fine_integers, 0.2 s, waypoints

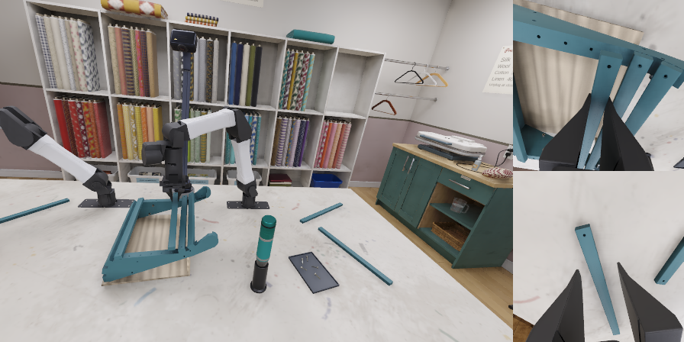R 159 -726 58, 15 1 -99, 25 97 5, 44. L 210 -1 114, 16 2 -99, -13 99 0, 18. Camera 990 135 556, -91 18 -37, 15 98 11
15898,-72575,5842,3891,29705,508,4394,20972,-62,11416,-1871,29765,195,1794

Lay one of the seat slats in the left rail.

15895,-72579,5842,3915,29699,521,4394,20923,-110,11173,-1897,29829,276,794
